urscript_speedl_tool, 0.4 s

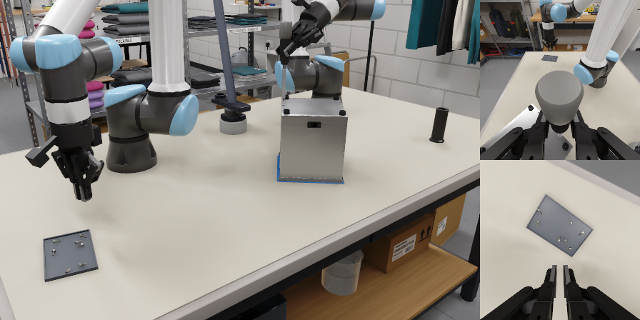R -321 393 778, 0 100 1, -85 -1 52, 10. L 127 181 1208, -66 57 -49, -59 0 80, 29. Camera 521, 0 39 92, 100 0 0

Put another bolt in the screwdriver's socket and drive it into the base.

speedl(in_tool([0.025, 0.035, 0.040, 0.01, 0.00, 0.43]), a=5) # right
rq_move(225) # right
speedl(in_tool([-0.009, -0.009, 0.006, 0.00, 0.00, 0.00]), a=5) # left
rq_move(199) # left
